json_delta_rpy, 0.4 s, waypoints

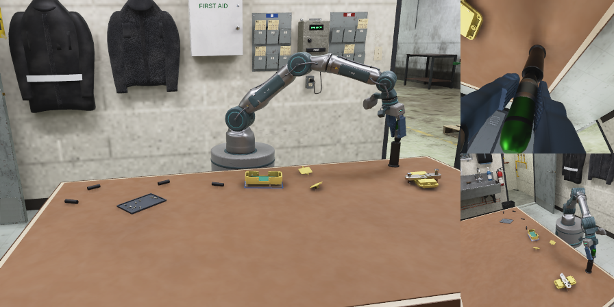R 25 737 146, -20 24 -95, -78 -63 1, 29. Base. Camera 1810 648 550, -89 -35 -28, -36 93 -2

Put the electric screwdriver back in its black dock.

{"arm": {"position": {"x": 1.0, "y": 3.0, "z": -1.3}, "rotation": {"roll": -0.2, "pitch": -0.2, "yaw": -0.1}, "grip": 0.00}}
